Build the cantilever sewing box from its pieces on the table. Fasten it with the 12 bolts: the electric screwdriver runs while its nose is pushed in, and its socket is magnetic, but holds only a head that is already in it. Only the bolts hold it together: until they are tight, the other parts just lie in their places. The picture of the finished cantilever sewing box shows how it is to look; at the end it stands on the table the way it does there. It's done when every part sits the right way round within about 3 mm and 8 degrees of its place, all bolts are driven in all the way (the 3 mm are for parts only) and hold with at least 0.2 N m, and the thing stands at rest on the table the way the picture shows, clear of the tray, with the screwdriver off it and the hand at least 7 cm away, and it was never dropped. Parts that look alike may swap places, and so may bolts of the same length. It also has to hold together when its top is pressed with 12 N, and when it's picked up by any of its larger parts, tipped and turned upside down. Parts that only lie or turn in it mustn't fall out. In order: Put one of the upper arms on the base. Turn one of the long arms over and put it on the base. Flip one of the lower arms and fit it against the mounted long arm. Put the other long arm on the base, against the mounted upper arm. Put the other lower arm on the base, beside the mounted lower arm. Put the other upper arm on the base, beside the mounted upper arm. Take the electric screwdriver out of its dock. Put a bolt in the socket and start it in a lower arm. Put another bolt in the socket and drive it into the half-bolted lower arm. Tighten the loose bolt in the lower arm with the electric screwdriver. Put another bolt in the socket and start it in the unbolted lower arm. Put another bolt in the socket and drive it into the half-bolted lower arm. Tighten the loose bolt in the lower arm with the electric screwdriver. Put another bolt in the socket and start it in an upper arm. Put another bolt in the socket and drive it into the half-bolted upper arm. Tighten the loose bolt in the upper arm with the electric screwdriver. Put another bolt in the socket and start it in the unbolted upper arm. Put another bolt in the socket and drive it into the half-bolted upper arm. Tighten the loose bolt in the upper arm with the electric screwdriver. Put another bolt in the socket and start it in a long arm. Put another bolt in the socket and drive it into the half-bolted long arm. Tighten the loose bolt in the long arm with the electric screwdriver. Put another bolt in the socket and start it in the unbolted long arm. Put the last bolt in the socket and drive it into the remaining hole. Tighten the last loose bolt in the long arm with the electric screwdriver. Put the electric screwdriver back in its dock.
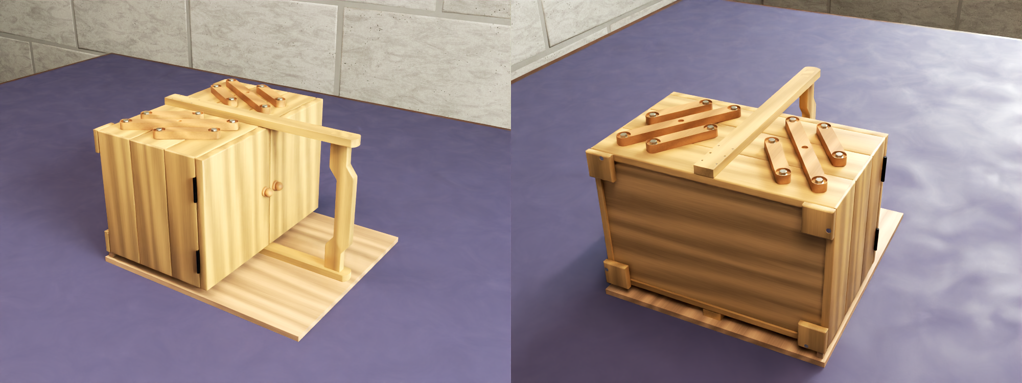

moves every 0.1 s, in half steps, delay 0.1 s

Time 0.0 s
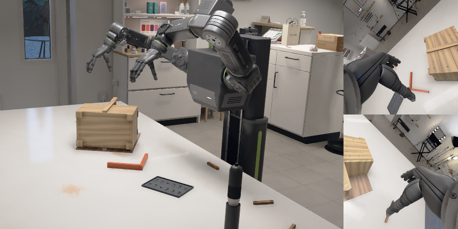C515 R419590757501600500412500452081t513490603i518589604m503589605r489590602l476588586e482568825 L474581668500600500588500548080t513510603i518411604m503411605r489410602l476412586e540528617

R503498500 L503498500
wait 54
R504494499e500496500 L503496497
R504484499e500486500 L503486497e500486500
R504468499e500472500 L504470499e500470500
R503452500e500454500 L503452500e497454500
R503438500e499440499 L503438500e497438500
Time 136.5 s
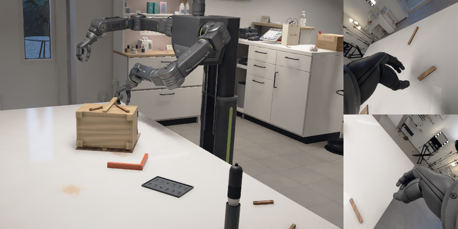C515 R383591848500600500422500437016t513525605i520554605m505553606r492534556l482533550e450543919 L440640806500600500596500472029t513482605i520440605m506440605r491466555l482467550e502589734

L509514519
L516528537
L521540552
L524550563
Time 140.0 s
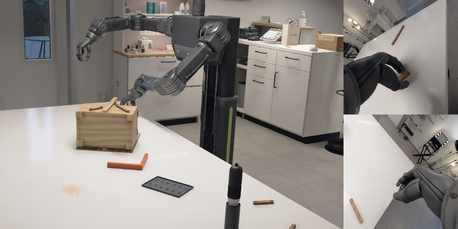C515 R383591848500600500422500437016t513525605i520554605m505553606r492534556l482533550e450543919 L445656821500600500596500472028t512481604i520440605m506440605r491466555l482467550e504600748

Lt501495500i500505500m500505500
Li500505500m500505500
Lt500496500i500505500m500505500
Lt500496500i500505500m500505500
Li500505500m500505500
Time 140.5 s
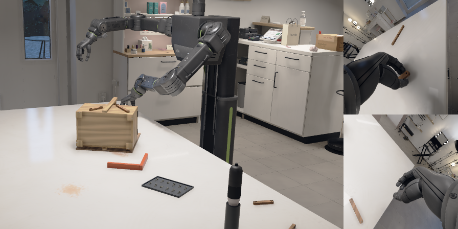C515 R383591848500600500422500437016t513525605i520554605m505553606r492534556l482533550e450543919 L445656821500600500596500472017t513476604i520446605m506446605r491466555l482467550e504600748

Lt500497500i500505500m500506500
Lt500496500i500505500m500506500
Lt500498500i500506500m500506500
Lt500499500i500502500m500502499
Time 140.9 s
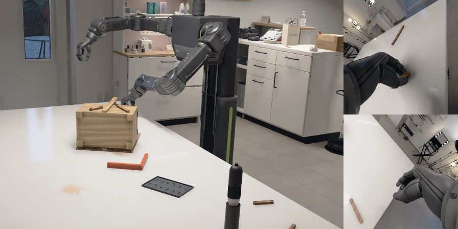C515 R383591848500600500422500437016t513525605i520554605m505553606r492534556l482533550e450543919 L445656821500600500596500472010t513474605i520451606m506452606r491466555l482467550e504600748

Lt500493498i499502499m499503498l500500499
Lt501488496i498503498m499504497r500500498l500500498
Lt501486495i498505497m499506497
Lr500500498l501500498
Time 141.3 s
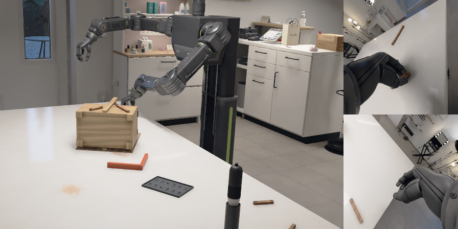C515 R383591848500600500422500437016t513525605i520554605m505553606r492534556l482533550e450543919 L445656821500600500596500472008t513473604i520452606m505452606r491466554l482467549e504600748

Lt501488497i499507498m500507497r500500498l501500498
Lr500500498
Lr500500498l500500498
Lr500500498l500500498
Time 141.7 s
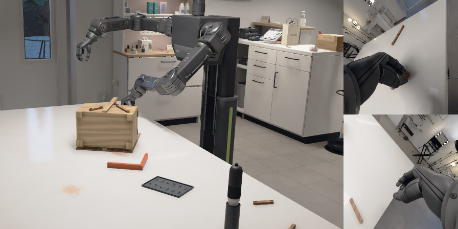C515 R383591848500600500422500437016t513525605i520554605m505553606r492534556l482533550e450543919 L445656821500600500596500472008t513473605i520452606m505453605r492466552l483467547e504600748

Lt500487496r500500498
Lr500500498l500500498
Lr500499498
Lr500499498l500499499
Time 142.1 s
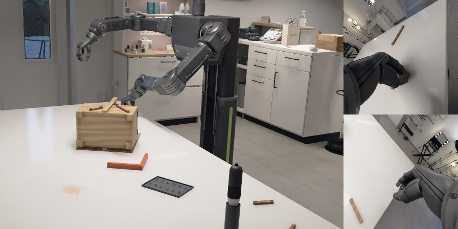C515 R383591848500600500422500437016t513525605i520554605m505553606r492534556l482533550e450543919 L445656821500600500596500472008t513473605i520452606m506453606r492466549l482467544e504600748

Ll500499499
Lr500499499
R506498495500502497500 L503492500r500499499l500499499
R509498486499506493500m500501499 L503484500
R515496475495510486500 L503470497r500499499
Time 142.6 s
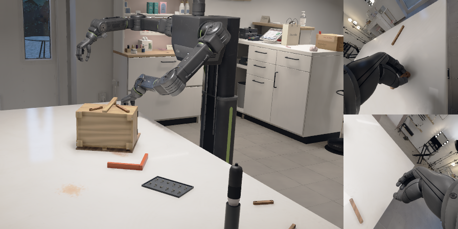C515 R383591847501600500422500438016t513525605i520554605m505553606r492534556l482533550e449543918 L445656821500600500596500472008t513473605i520452606m506453606r492465547l482465543e504599748

R519496465492516480500t500499500i500501500 L500458494501498499500
R527496455489520471500 L497448489506494497500
R530496447488524467500m500501500 L493442481510490493500
R531494443488526464500 L489442471517484489500
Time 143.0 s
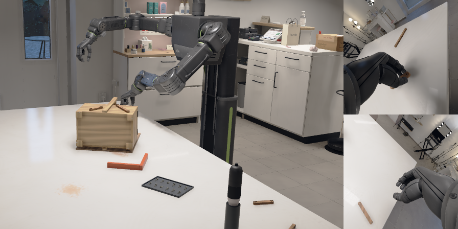C515 R386591842513599495417508445018t513524605i520554605m505554605r492534556l482533550e446543915 L445649820500600501597500474008t512473605i520452606m506452606r492464547l482465543e503598745

R533494441488526464500t500499500i500501500 L487446463523478486500
R534494440487526463500 L484450454526472484500
R536496442487526463500m500501500 L483452450530470482500e510486461
R536496442487526463500 L480454447532468481500
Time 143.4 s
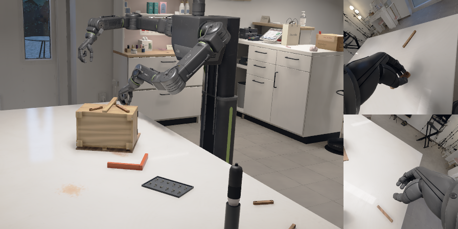C515 R392590832531594484413522457019t513523605i520555605m505555605r492534556l482533550e442542910 L442640814507599514599495486008t512473605i520452606m506452606r492464547l482465543e504596740

R534496440487526463500t500499500i500501500 L480456447532468481500t501487496
R536496442487526463500e477494467 L480456447532468481500
R536498442487528463500t500499500m500501500 L480456447532468481500
R537498443487526463500 L482456449532468481500
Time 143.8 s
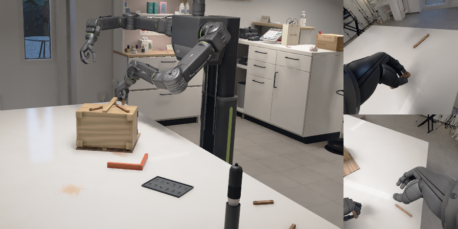C515 R398590822547584472413538468021t513523605i520556605m505556605r492534556l482533550e438541905 L439633807514593534599485502008t512473605i520452606m506452606r492464547l482465543e507593734

R537500443487526463500t500499500i500501500 L482458449532468481500
R536498442487526463500 L483456447532468481500
R533498441487528463500t500499500m500501500 L483456447532468481500
R534500440487528463500 L483456447532468481500
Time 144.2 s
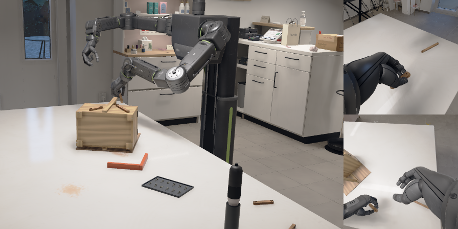C515 R404589812558570458419554477022t512522605i520557605m505557605r492534556l482533550e436542900 L436626799515584553595472516008t512473605i520452606m506452606r492464547l482465543e510592730

R537500440487528463500t500499500i500501500e485504473 L483458450532468481500
R538500442487526463500 L483458450530468482500e508498479
R538500442487526463500t500499500m500501500e487506474 L484458449530468482500
R538500442485526461500 L484458449532470481500e505492473
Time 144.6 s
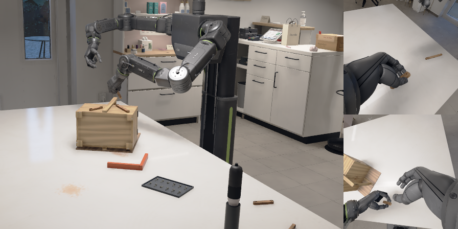C515 R409589801564553444429569484024t512521605i520558605m505558605r492534556l482533550e434544896 L432619791513571569587459527008t512473605i520452606m506453606r492464547l482465543e512591726

R537498440485526461500t500499500i500501500e489504474 L483456447532470481500e504480469
R538502442487526463500 L484458449532468481500
R537498440487528463500t500499500m500501500 L483456450532468481500
R538500442487528463500 L483458450532468481500
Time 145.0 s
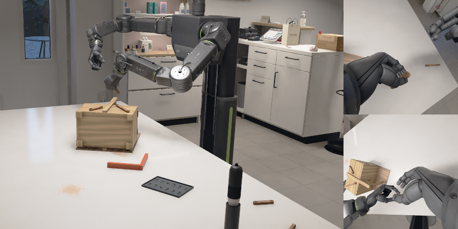C515 R415589791564534431444582488026t512520604i520559605m505558605r492534556l482533550e432545893 L429611783506557582576444533008t512473605i520452606m506453606r492464547l482465543e513589722

R540498443487528463500t500499500i500501500 L484458451532468481500
R541500442487526463500 L484458451532468481500
R541500442487526463500t500499500m500501500 L486458450532468481500e506482480
R538500447488524464500 L486460450532468481500t502487496
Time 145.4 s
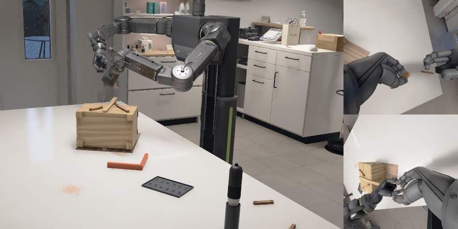C515 R421588781558516420460591489027t512520604i520560605m505559605r492534556l482533550e430547889 L426604775496541591563430534008t512473605i520452606m506453606r492464547l482465543e514588720

R535500453490522469500 L486458450532468481500
R526500464492516477500 L486458453530468482500
R519500476493512484500 L486458453530468482500
R512498486 L487458454532468481500m499506498
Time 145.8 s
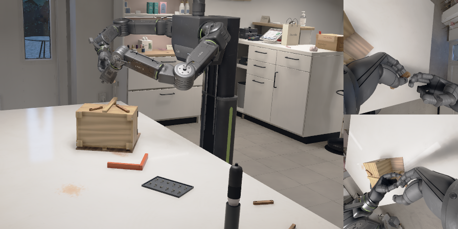C515 R425588773550502413475596488028t512519604i520560605m505560605r492534556l482533550e429549886 L422597767482525595549419531008t512473605i520452606m506453606r492464547l482465543e515585717

L484456451532468481500i500505498
L483454447532468481500t510487496i500503499m499509496
R506502503501500499500 L484456449532470481500t512488497i500503499m499511495
L487460457530470482500t503490497i499504499
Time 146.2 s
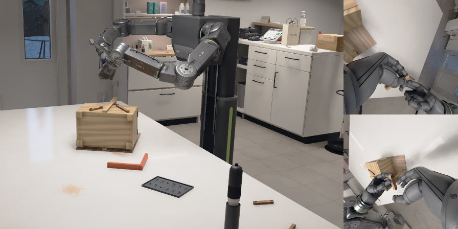C515 R426587772548499412477596487028t512519604i520560605m505560605r492534556l482533550e429550886 L419590759467511594535409523000t515467603i519457604m505453606r492464547l482465543e516584716

L490464463526474487500t499495499i499503499m500503499
L492472471520480489500t498495498i499504498
L505506509494504503500m501500500
L508514517i499505499m500501500
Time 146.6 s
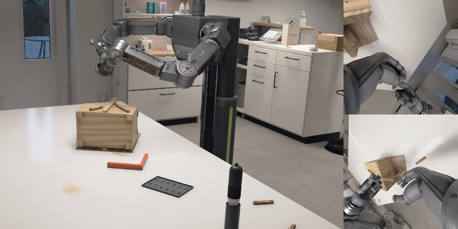C515 R426588772548500412478597487028t512519604i520560605m505560605r492534556l482533550e429550886 L417584753455502589525404514000t514464602i520456604m505460603r492464547l482465543e516583715

Lt500495498
hold
hold
Lt500494498
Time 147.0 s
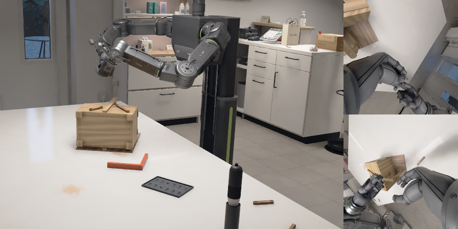C515 R426588772548500412477597487028t512519604i520560605m505560605r492534556l482533550e429550886 L418587756460506591528406519000t514464602i520457605m504461603r492464547l482465543e516584716

hold
Li499505498m500501500
hold
hold
Lm500501499
hold
Lm500501499
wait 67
B500501500
B500509500
B500523500
B500537500
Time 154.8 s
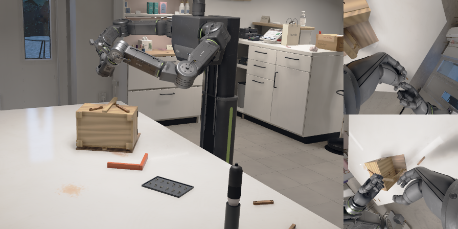C515 R427588771548499412478597487028t512519604i520560605m505560605r492534556l482533550e432550882 L418587755460507591528406519000t514464602i520457605m505461603r492464547l482465543e518584712

B500548500
B501555500
B501555500
B500548500
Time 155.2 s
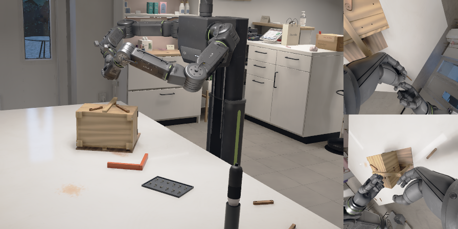C515 R438587751548500412477597488028t512519604i520560605m505560605r492534556l482533550e442550862 L429587734460506591528406518000t514464602i520457605m505461603r492464547l482465543e529584692

B500537500
B500523500
hold
hold
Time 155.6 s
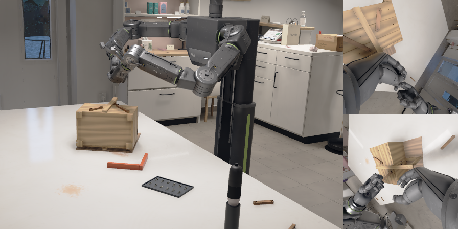C515 R445587738548500412477597488028t512519604i520560605m505560605r492534556l482533550e448550853 L436587722460506591529406518000t514464602i520457605m505461603r492464547l482465543e534584683

hold
hold
hold
hold
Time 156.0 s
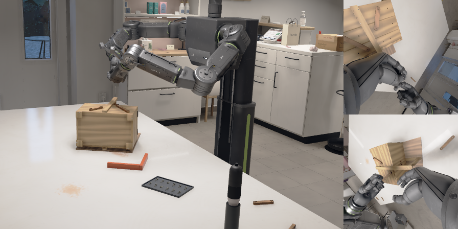C515 R444588740548500412478597487028t512519604i520560605m505560605r492534556l482533550e447550853 L435587723460506591528406519000t514464602i520457605m505461603r492464547l482465543e534584683

hold
hold
hold
hold
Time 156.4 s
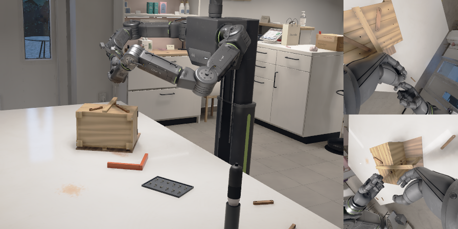C515 R444588739548500412477597487028t512519604i520560605m505560605r492534556l482533550e447550853 L435587723460506591528406519000t514464602i520457605m505461603r492464547l482465543e534584683

hold
hold
hold
hold
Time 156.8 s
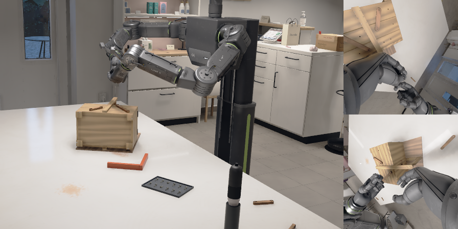C515 R444588739548500412477597487028t512519604i520560605m505560605r492534556l482533550e447550853 L435587723460506591528406519000t514464602i520457605m505461603r492464547l482465543e534584683

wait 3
R503498503 L504498499t501487494i498508496m500504498r500500501l500500501
R500498508 L507498493t502478489i496513494m499509495
R494500517500498503500 L512498483499502501500t502482491i497511495m499507496r499500500l500499500e509484483
R488504525503496506500 L519498471494504503500t503479488i495512494m499508495l500500499e515472472
R482512531503492511500 L525496457489508503500t502482490i494510495m499506496l501500500
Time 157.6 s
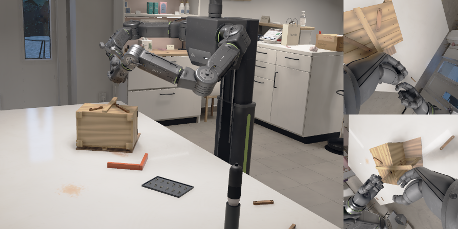C515 R443588741548500412477596487028t512519604i520560605m505560605r492534556l482533550e448550854 L436587722460506592529406519000t514460601i522460604m505464602r491464548l482464543e535582681

R481518535507486519500 L533498447480512505500t500491496i496506497m500500499r500500501l500500501e525458462
R479526533508480526500 L538498442473518506500t500506502i499497500m501489504r500501504l500501504e528448457
R479530531510476531500 L543498438467522509500t499511504i500493501m501486506r501502505l500502504e530438456
R482534528512474536500 L547496436464524509500t499512504i500495500m502486506r500501503e529440461
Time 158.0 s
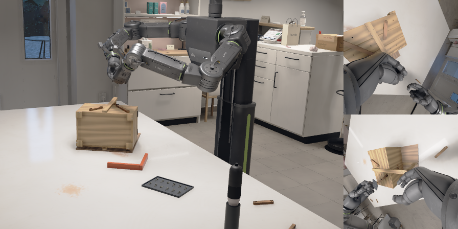C515 R440591746555508417468594488028t512519604i520560605m505560605r492534556l482533550e448551856 L441587713466516593533410527000t514459601i521455605m505464600r491465550l482465545e540574674

R482536528512474539500 L547496436462526509500i500497500m501489504r500500502e529442464
R482538528512472539500 L548498438462526509500t499507501i499497500m500494501r500500502l500500501e529446470
R481538526512472539500 L547498439462526509500l500500501e529448473
R481536526512472539500 L547498439462526509500t500503500i499498500m500498500r500500502l500500501e532450475
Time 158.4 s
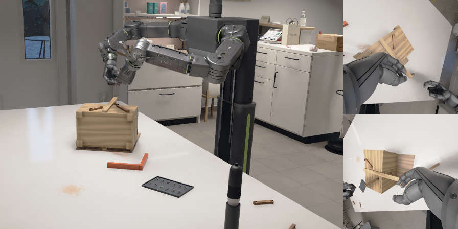C515 R437598751563526427450586488028t512519604i520560605m505560605r492534556l482533550e448550856 L449587703478534592542419540006t513470604i520451605m506451605r491466553l482467547e546565668

R482536525512474539500 L547498442462526509500r500501502l501501502e532450478
R482536525512474539500 L547498442460526510500t500502500i500498500m500498500
R484536526512474539500 L548498443460526510500l500500501
R484536526512472539500 L550500442459526509500t500502500i500498500m500498500l500500501e534470484
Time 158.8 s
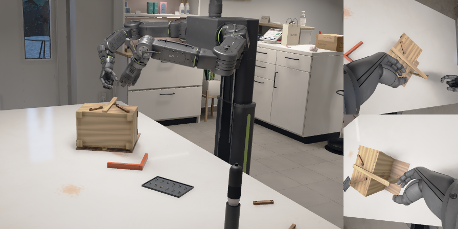C515 R434605756566544439435574484028t512519604i520560605m505560605r492534556l482533550e448550855 L457588693489552584553431550011t513472604i520449605m506449605r492466555l482468549e552558665

R484536526512472539500 L548500440460526507500
R484536526513472537500 L547500442460526507500t500502500i500498500m500498500
R485536528513472537500e499494496 L547500442462526509500
R487536527512472539500 L548500443462526509500t500502500i500498500m500498500
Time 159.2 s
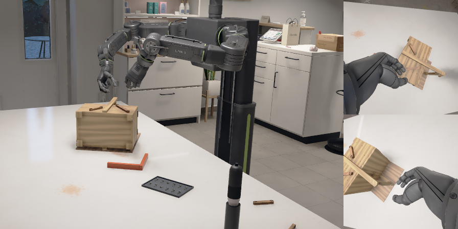C515 R431612760563562453424560477028t512519604i520560605m505560605r492534556l482533550e448551855 L465589683497570571564446555015t513474604i520447605m506447605r492467555l482467550e559555662

R487536527512472539500 L548500443462528509500
R487536527512474539500 L548502443462528509500t500502500i500498500m500498500
R487538527512474539500 L548502443462526509500
R487538527512474539500 L550500445462526509500t500502500i500498500m500498500
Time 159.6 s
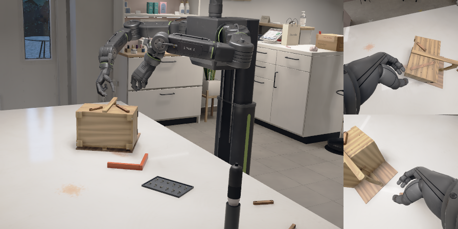C515 R428619765554577467417545468028t512519604i520560605m505560605r492534556l482533550e448550855 L473590672503584555575462554019t513476604i520445605m506445605r492467555l482467550e567552661

R487538527512472539500 L550500445460526510500t500502500
R488538528512472539500 L548500446460526510500t500502500i500498500m500498500
R487540527512472539500 L550500445462526509500t500502500
R487540527512472539500 L550500445462526509500t500502500i500498500m500498500
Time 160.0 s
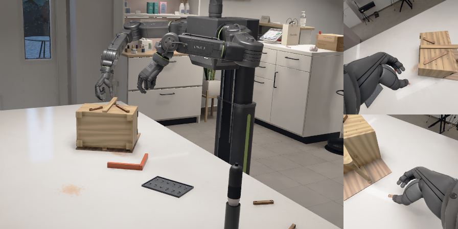C515 R425626770540589480414529457028t512519604i520560605m505560605r492534556l482533550e448551856 L480590662504594534584478549023t512478604i520443605m506443605r492467555l482467550e576551661

R487540527512472539500 L550502445462526509500
R489540527512474539500 L548502446462524509500t500502500i500498500m500498500
R488540528512474539500 L544502450466522508500
R489538527510474537500e503514503 L536500460470520506500
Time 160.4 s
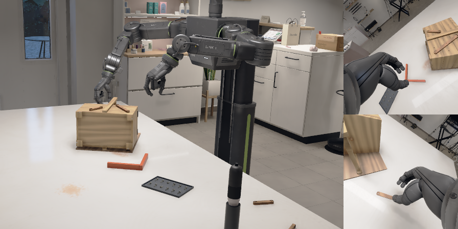C515 R422633774522597491417514445028t512519604i520560605m505560605r492534556l482533550e449554857 L488591652503599513591493540027t512480604i520441605m506441605r492467555l482467550e585550662

R488534525510476534500 L526500470477514505500
R492530521508480529500 L518500481486510502500
R494522517506484521500 L510500490
R497514511504490513500
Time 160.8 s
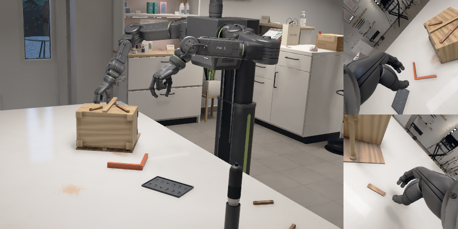C515 R419638778505600498424502435028t512519604i520560605m505560605r492534556l482533550e450556858 L492591647501600500595499533028t512481604i520440605m506440605r492467555l482467550e589549663

L501498501499500501500
L501498501
hold
hold
